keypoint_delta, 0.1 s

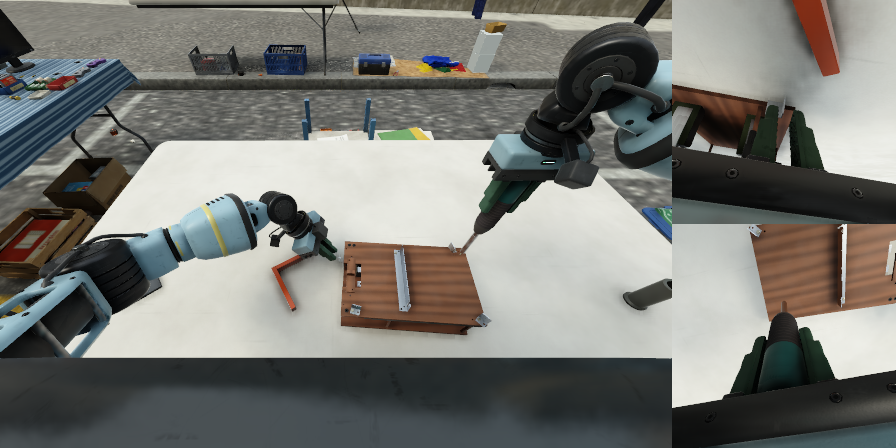R 282 306 285, 0 100 -1, -100 0 0, 32. L -12 570 348, 57 82 -8, 13 0 99, 14. Base. Camera 610, 0 78 62, 100 0 0

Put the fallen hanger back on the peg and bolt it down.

R500499500468500500532500500 L507509500501500498499500498 B500500500
